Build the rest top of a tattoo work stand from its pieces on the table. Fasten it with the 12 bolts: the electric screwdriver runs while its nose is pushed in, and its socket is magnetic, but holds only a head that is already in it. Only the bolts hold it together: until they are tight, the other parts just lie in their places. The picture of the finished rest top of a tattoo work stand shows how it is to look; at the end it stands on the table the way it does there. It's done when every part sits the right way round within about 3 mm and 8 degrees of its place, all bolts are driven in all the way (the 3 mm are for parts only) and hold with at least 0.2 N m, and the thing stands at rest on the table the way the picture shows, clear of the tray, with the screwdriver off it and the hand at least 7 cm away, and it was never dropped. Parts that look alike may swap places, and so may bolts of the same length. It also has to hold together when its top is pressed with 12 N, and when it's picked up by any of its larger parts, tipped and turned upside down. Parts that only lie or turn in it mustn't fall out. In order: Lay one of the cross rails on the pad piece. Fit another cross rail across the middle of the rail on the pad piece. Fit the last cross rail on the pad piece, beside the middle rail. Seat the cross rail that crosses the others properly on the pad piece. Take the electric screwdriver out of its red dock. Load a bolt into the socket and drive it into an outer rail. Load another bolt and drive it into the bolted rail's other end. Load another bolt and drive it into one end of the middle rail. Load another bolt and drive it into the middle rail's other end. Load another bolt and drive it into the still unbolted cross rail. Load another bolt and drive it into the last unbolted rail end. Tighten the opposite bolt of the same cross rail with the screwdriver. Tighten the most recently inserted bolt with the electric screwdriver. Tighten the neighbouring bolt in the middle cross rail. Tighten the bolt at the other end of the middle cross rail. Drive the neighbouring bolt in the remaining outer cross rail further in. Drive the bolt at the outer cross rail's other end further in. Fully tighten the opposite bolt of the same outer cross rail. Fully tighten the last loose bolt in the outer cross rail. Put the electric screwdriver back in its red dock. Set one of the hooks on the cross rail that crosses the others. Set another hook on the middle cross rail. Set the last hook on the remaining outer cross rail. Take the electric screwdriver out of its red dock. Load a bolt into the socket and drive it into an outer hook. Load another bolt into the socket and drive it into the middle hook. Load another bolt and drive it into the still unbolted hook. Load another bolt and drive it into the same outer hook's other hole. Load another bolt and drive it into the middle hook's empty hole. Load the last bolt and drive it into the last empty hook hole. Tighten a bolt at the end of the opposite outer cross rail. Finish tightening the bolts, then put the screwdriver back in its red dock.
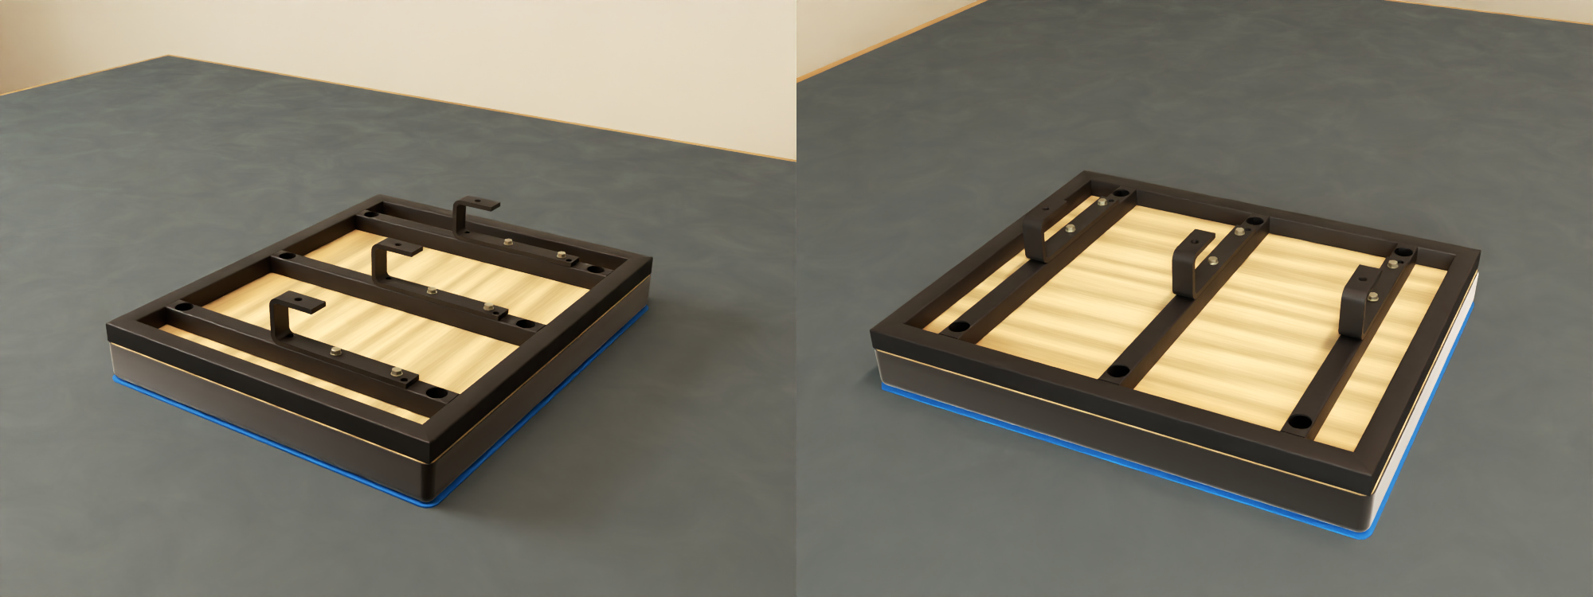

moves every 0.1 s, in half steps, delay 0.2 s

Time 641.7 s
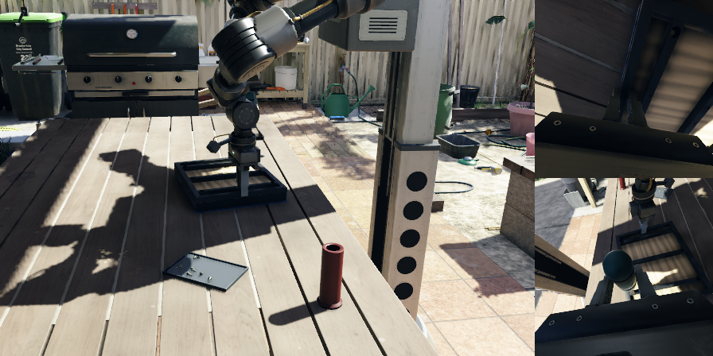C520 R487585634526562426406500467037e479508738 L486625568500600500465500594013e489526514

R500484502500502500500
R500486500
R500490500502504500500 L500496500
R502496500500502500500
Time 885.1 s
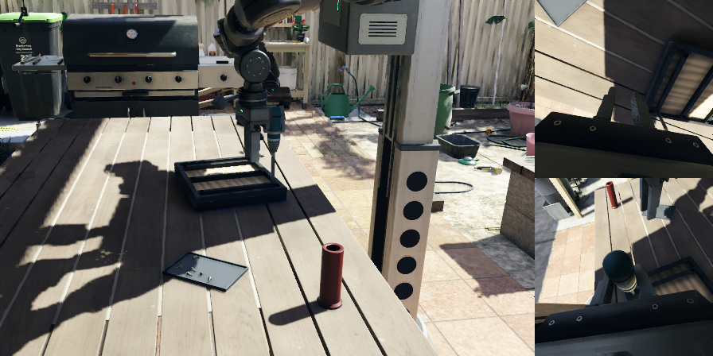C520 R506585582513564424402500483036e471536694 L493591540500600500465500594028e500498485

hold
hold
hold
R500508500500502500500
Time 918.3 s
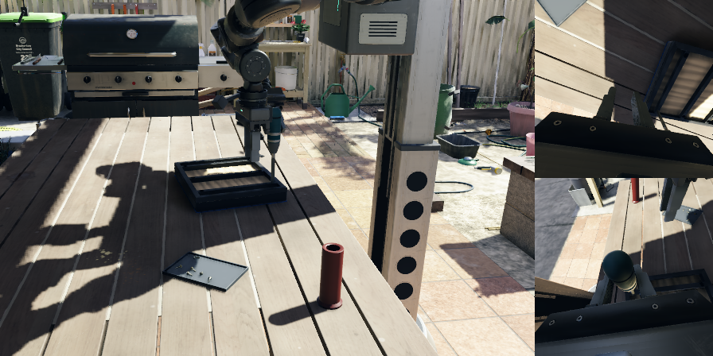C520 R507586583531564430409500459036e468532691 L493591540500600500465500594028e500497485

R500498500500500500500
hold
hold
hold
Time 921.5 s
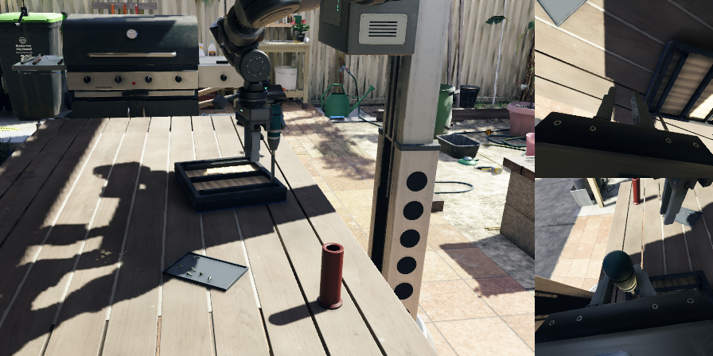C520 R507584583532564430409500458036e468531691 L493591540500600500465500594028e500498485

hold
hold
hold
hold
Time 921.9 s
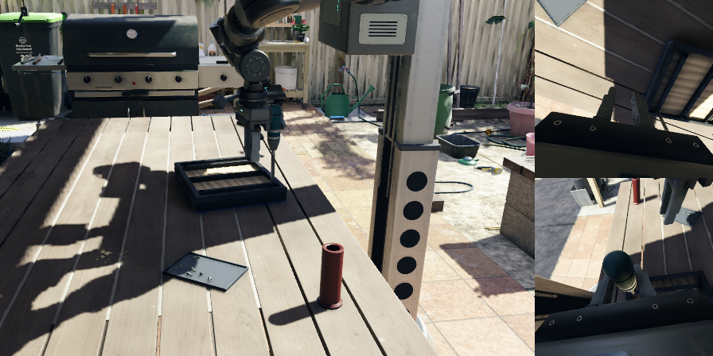C520 R507584583532564430409500458036e468531691 L493591540500600500465500594028e500498485

hold
hold
hold
hold
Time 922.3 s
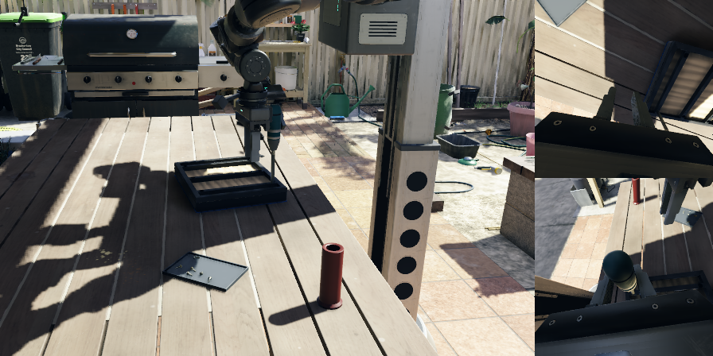C520 R507584583532564430409500458036e468531691 L493591540500600500465500594028e500498485

hold
hold
hold
hold
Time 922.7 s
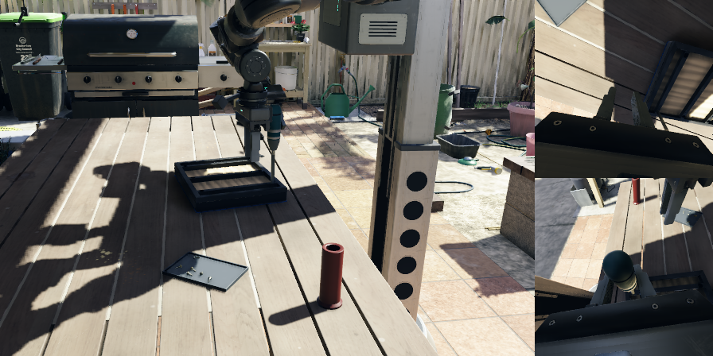C520 R507584583532564430409500458036e468531691 L493591540500600500465500594028e500498485

hold
hold
hold
hold
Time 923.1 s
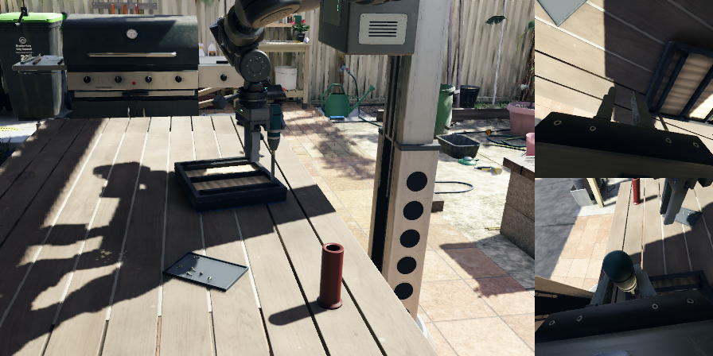C520 R507584583532564430409500458036e468531691 L493591540500600500465500594028e500498485

hold
hold
hold
hold
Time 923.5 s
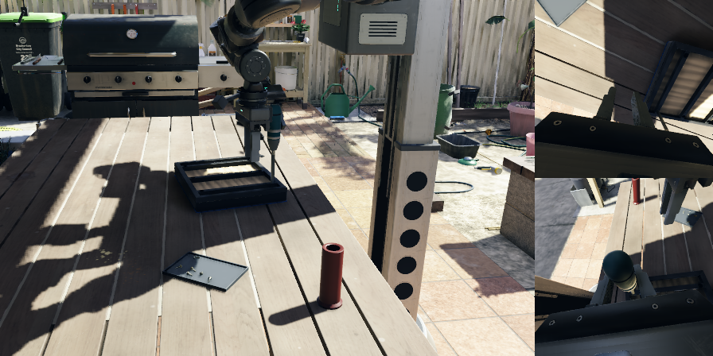C520 R507584583532564430409500458036e468531691 L493591540500600500465500594028e500498485

hold
hold
hold
hold
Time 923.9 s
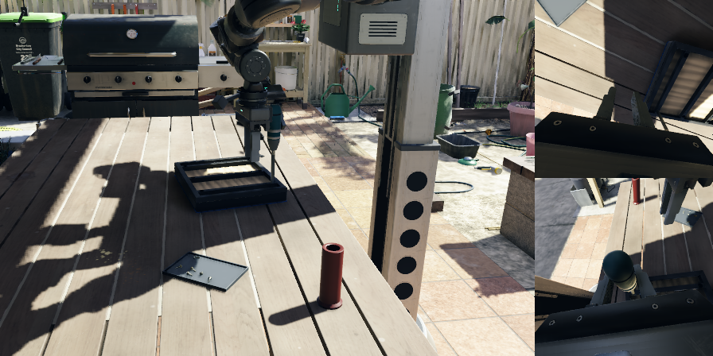C520 R507584583532564430409500458036e468531691 L493591540500600500465500594028e500498485

hold
hold
hold
hold
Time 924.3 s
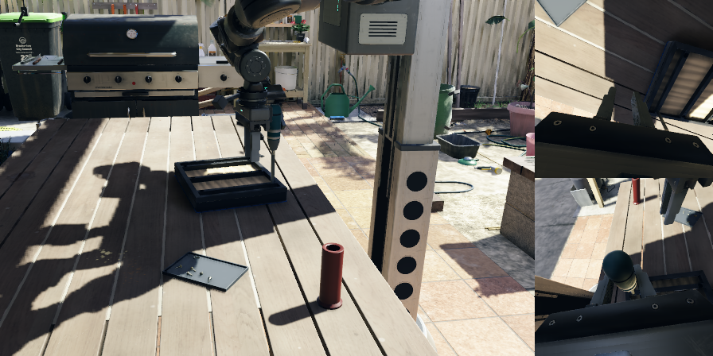C520 R507584583532564430409500458036e468531691 L493591540500600500465500594028e500498485

hold
hold
hold
hold
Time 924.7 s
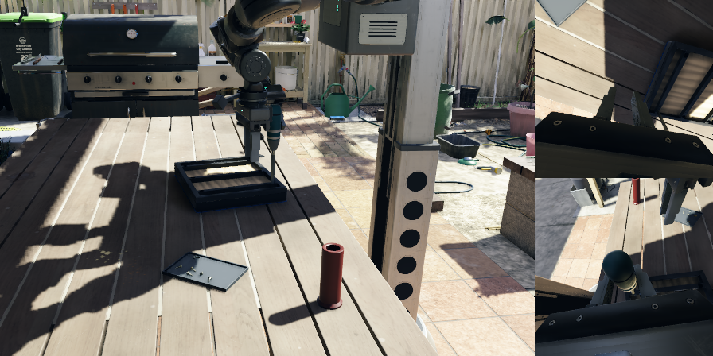C520 R507584583532564430409500458036e468531691 L493591540500600500465500594028e500498485

hold
hold
hold
R500496500
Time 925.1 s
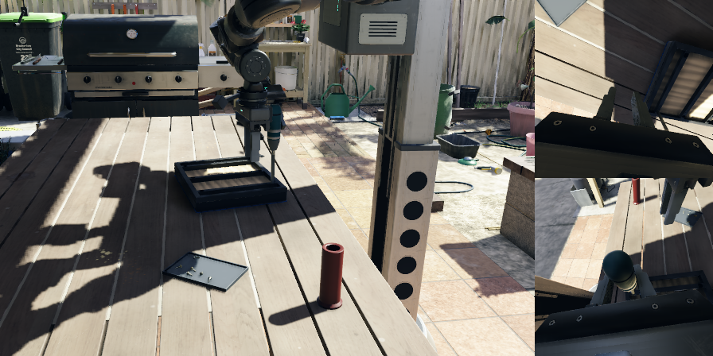C520 R507584583532564430409500458036e468531691 L493591540500600500465500594028e500498485

R500492500
R498484500500502500500
R490474497500506500500
R471470490502514500500
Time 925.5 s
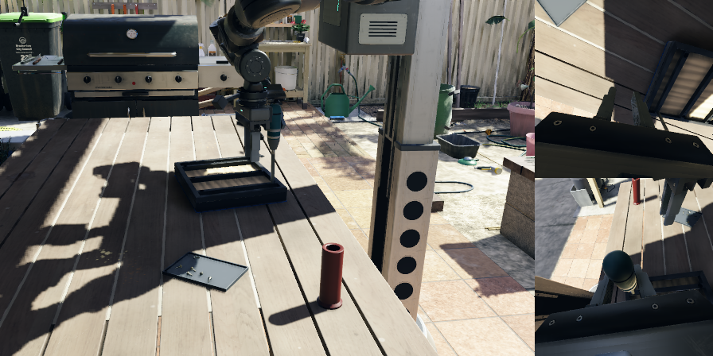C520 R507583583532564430409500458036e468531691 L493591540500600500465500594028e500498485

R446474480502526502500
R422484471504538502500
R403494466504548502500
R393498463502552502500
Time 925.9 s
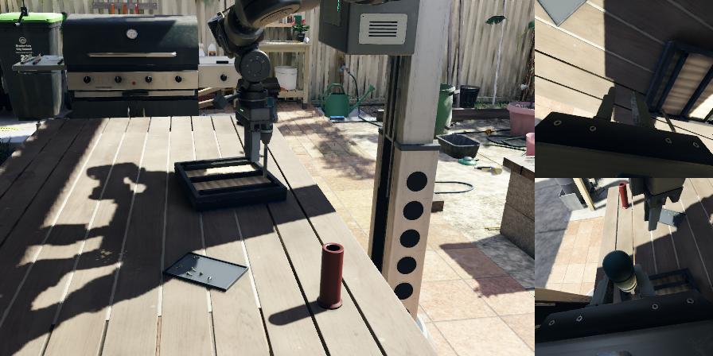C520 R497578579520565427404500473036e466527690 L493591540500600500465500594028e500498485

R391498463500554502500
R391496463496554502500
R391498463494556502500e504512472
R401502467494552500500
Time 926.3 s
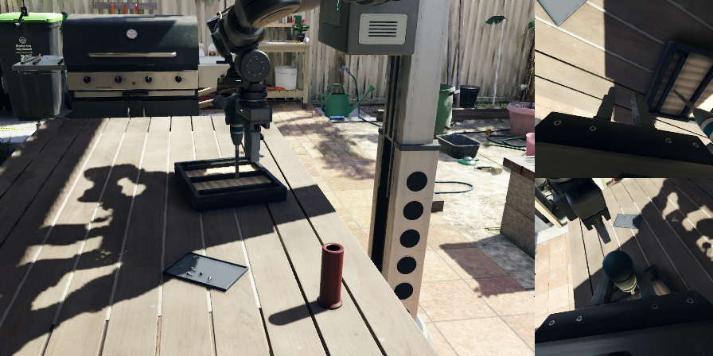C520 R476578572493566425400499509036e466528686 L493591540500600500465500594028e500497485

R420506475494542500500
R443510482494530502500
R469512492496516502500
R490508499
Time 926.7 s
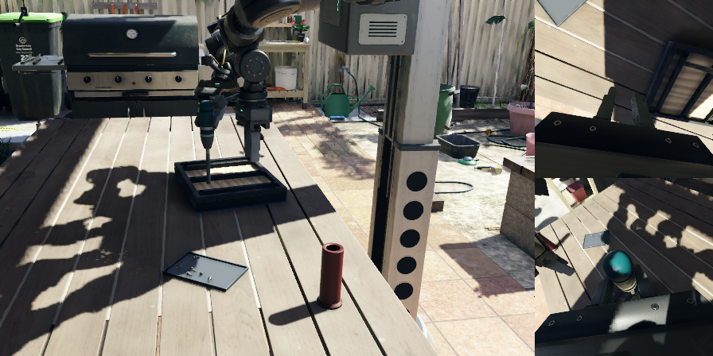C520 R460579567472563428407500536036e467530681 L493591540500600500465500594028e500498485

R500504502
hold
hold
hold
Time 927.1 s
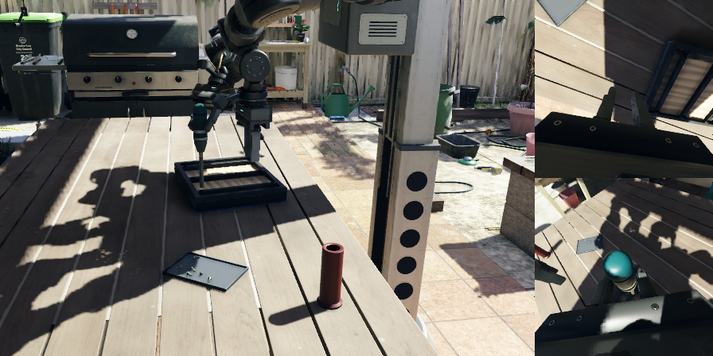C520 R458581566469562428408500540036e468533680 L493591540500600500465500594028e500498485

hold
hold
hold
hold
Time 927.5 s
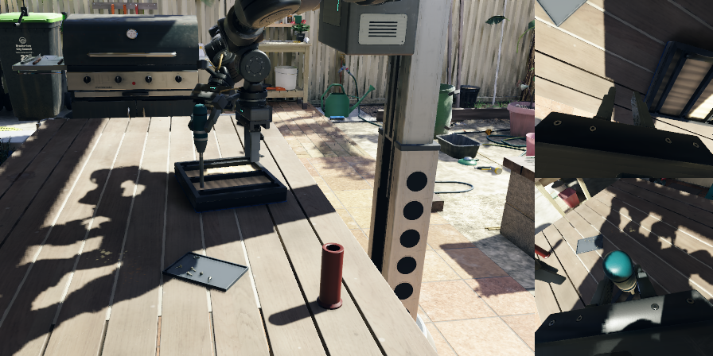C520 R458581566469563428408500540036e468533680 L493591540500600500465500594028e500498485

hold
R500498500
hold
R500502500
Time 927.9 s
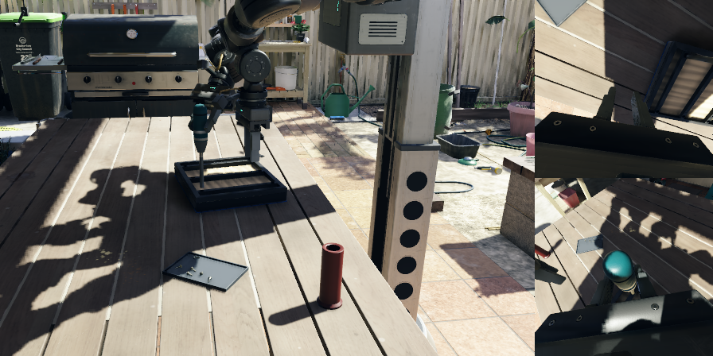C520 R458581566469563428408500540036e468533680 L493591540500600500465500594028e500498485

R502508500500502500500
R502510500
R502508500
R500506500
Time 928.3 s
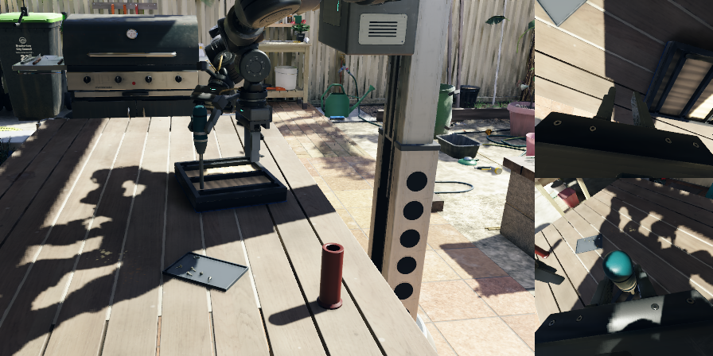C520 R458582566468563429408500540036e469534680 L493591540500600500465500594028e500498485

R500506500
hold
hold
hold
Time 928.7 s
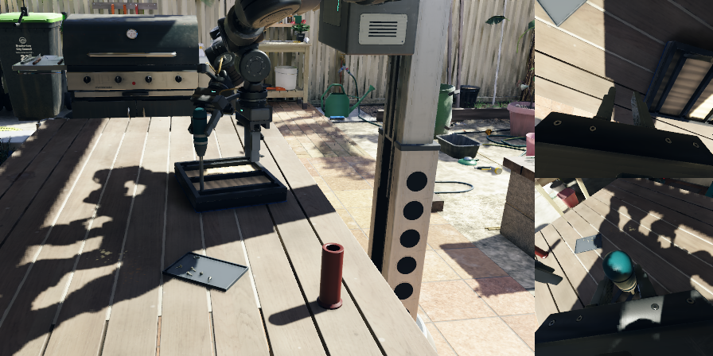C520 R458583566468562429409500540036e469534680 L493591540500600500465500594028e500498485

hold
hold
hold
hold
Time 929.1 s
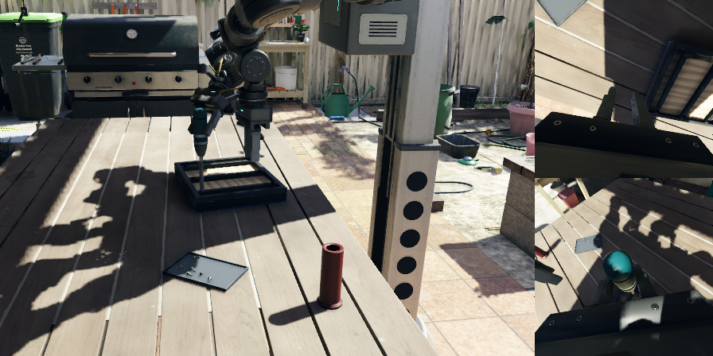C520 R458583566468562429409500540036e469534680 L493591540500600500465500594028e500498485

hold
hold
R502500500
R500500500
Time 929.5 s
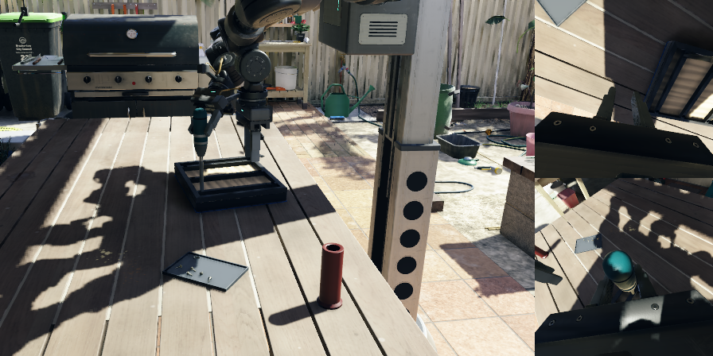C520 R458583566468562429409500540036e469534680 L493591540500600500465500594028e500498485

R498500498
hold
R498500502
hold
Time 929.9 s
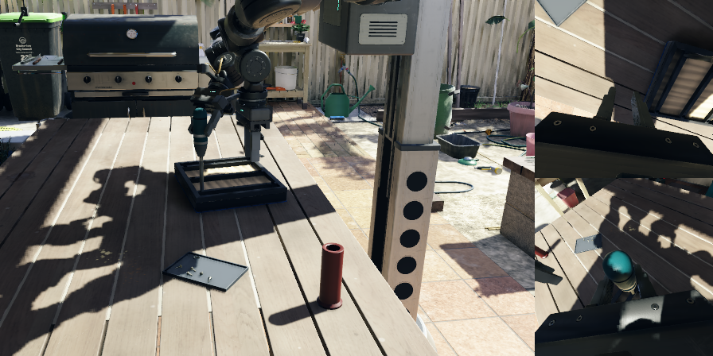C520 R458583565469563429408500540036e469534679 L493591540500600500465500594028e500498485

R500498504
hold
R504498500
R502498500
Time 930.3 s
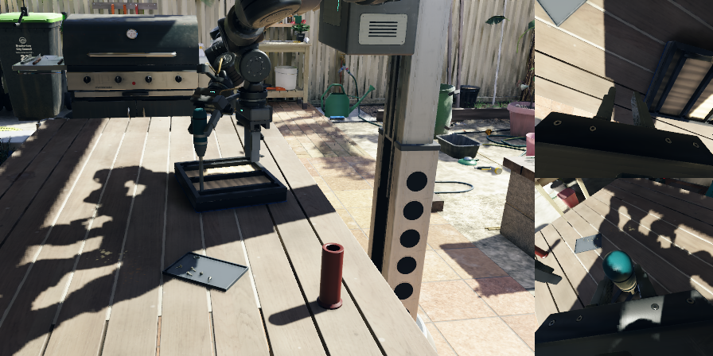C520 R458584566468562429409500540036e469534680 L493591540500600500465500594028e500498485

R502500500
hold
R500502500
R500502500
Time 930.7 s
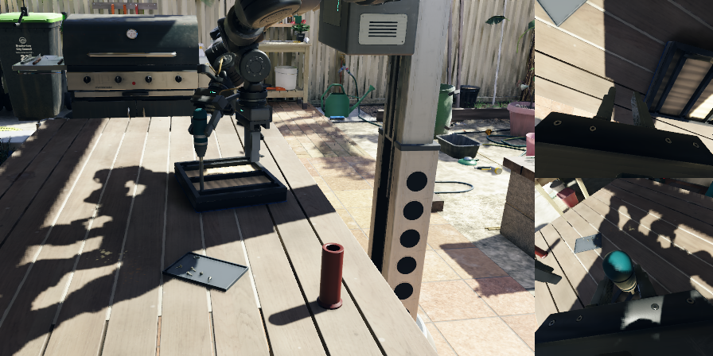C520 R458584566468563429409500540036e469534680 L493591540500600500465500594028e500498485

R500504500
R502504500500500502500
R500502500
hold
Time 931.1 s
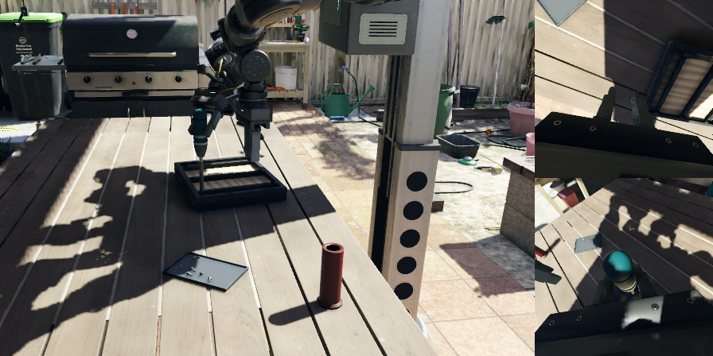C520 R458584566468562429408499540036e469535680 L493591540500600500465500594028e500498485

R500494500498498500500
hold
R500500502498500502500
R500502500
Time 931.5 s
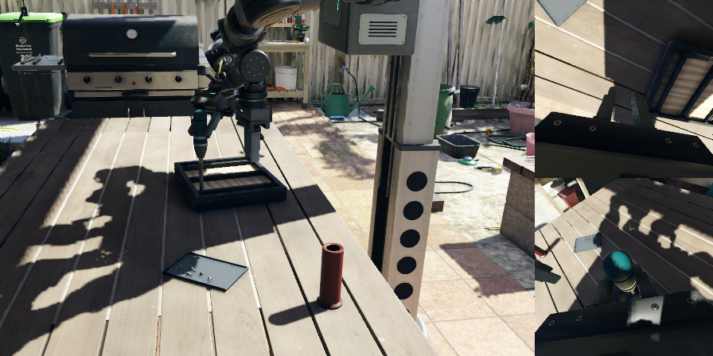C520 R458584566469562428408499540036e469535680 L493591540500600500465500594028e500498485

R500504500
hold
R500502500
R500502502500500500500
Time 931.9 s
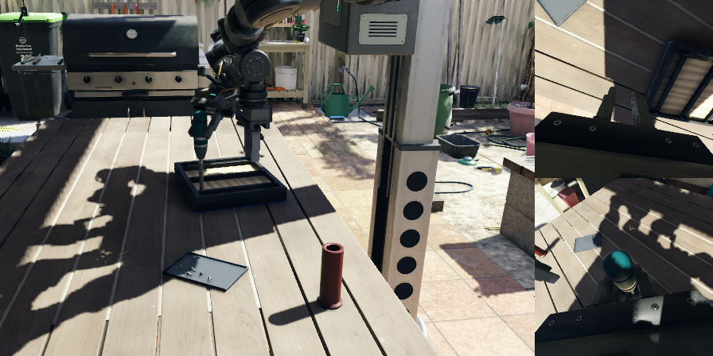C520 R458585566468562428408499540036e470535680 L493591540500600500465500594028e500498485

hold
R500502502
R502504500
R502506500502500500500
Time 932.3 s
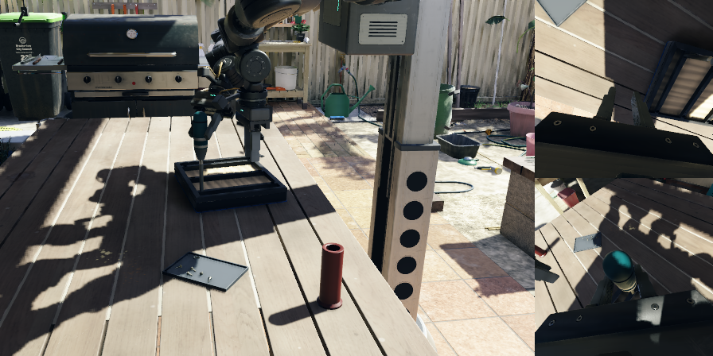C520 R458586566469562428408500540035e470535680 L493591540500600500465500594028e500498485

R502502500
R500502500500498498500
hold
R500500500500500500500
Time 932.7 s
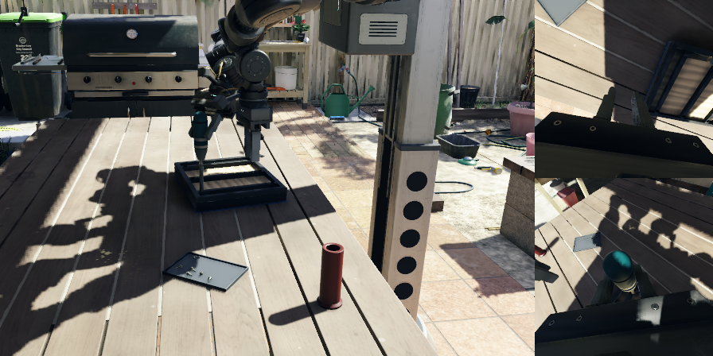C520 R458586566468562429408499540036e470535680 L493591540500600500465500594028e500498485

R500500500500500502500
hold
hold
R500498500500500500500
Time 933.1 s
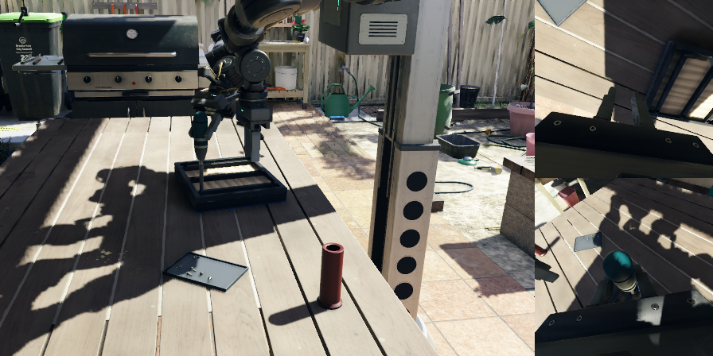C520 R458586566469562428408499539036e470535680 L493591540500600500465500594028e500498485

hold
hold
hold
hold
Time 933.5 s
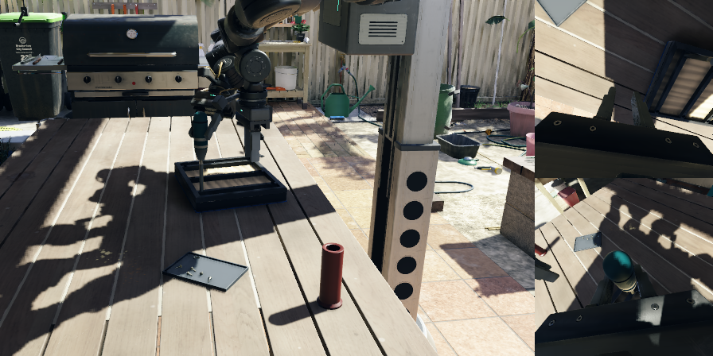C520 R458586566469562428408499539036e470535680 L493591540500600500465500594028e500498485

hold
R500502500
R500506500
hold
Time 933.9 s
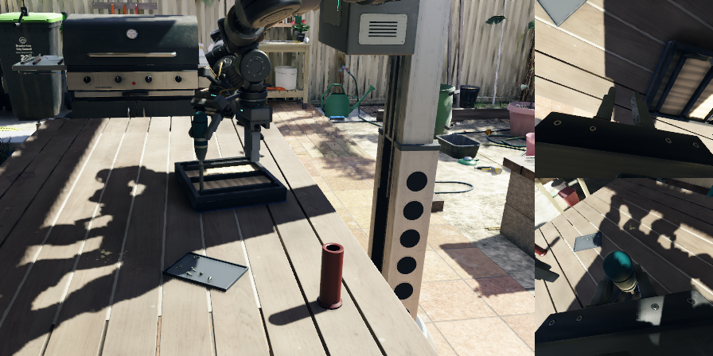C520 R458586566469562428408499539036e470535680 L493591540500600500465500594028e500498485

R500506502
hold
hold
hold
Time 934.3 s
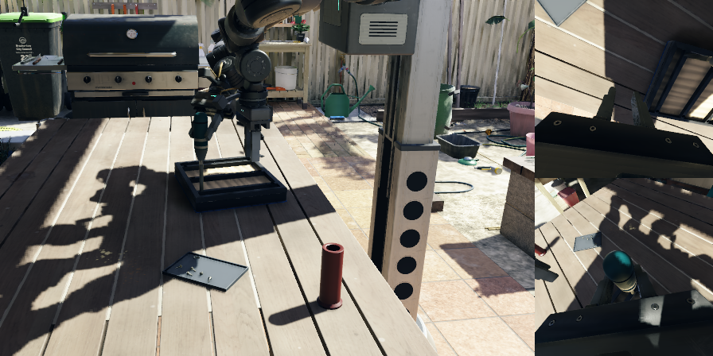C520 R458586566468562428408499539036e470536680 L493591540500600500465500594028e500498485

hold
hold
hold
hold
